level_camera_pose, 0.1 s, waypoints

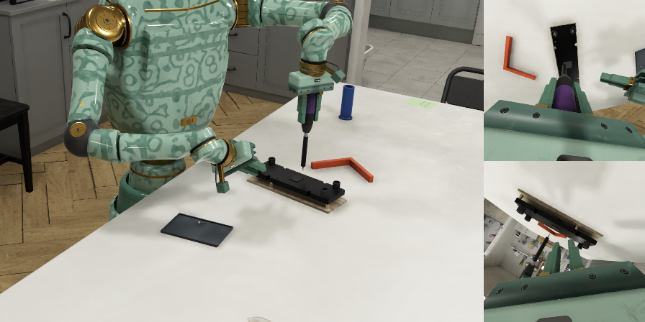R 75 760 1590, 66 53 54, -73 61 30, 16. L 200 635 1654, 0 100 0, -87 0 -50, 30. Base. Camera 851, 2 42 91, 100 -5 0
R519690648566553554427561530016 L550659663500600500413500450030 B500500500

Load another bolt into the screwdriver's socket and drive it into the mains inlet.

R516690645563558551428568512016 L550660663500600500413500450000
